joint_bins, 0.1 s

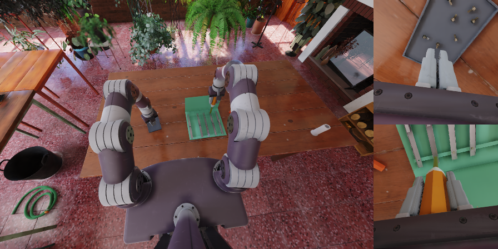R joints 8 41 27 64 1 48 -8, 547 -259 918, 0 1 -100, 1 100 1, 35. L joints -1 50 25 80 0 25 -147, 492 181 805, 0 0 -100, 54 -84 0, 7. Torso joints 726. Base. Camera 10 -9 1585, 49 -6 -87, -12 -99 0

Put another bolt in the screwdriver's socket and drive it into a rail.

128 128 128 128 128 127 128 68 127 131 129 127 128 126 129 24 128 128 128 128
